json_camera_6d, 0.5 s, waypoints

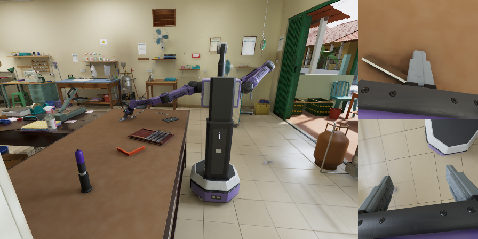R 738 -239 1927, -4 99 -11, -99 -3 10, 94. L -569 -28 1816, -59 61 52, 45 -29 85, 0. Base. Camera 581, 0 -95 -33
{"right": {"position": [0.738, -0.239, 1.927], "rotation": [-0.101, -0.112, -0.989, -0.994, -0.030, 0.105], "gripper": 0.094}, "left": {"position": [-0.569, -0.028, 1.816], "rotation": [-0.668, -0.737, 0.101, 0.448, -0.290, 0.846], "gripper": 0.000}, "base": [0.000, 0.000, 0.000]}

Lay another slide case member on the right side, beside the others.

{"right": {"position": [0.738, -0.240, 1.927], "rotation": [-0.112, -0.106, -0.988, -0.993, -0.033, 0.116], "gripper": 0.094}, "left": {"position": [-0.563, -0.028, 1.814], "rotation": [-0.669, -0.737, 0.101, 0.448, -0.291, 0.846], "gripper": 0.000}, "base": [0.001, 0.000, -0.001]}
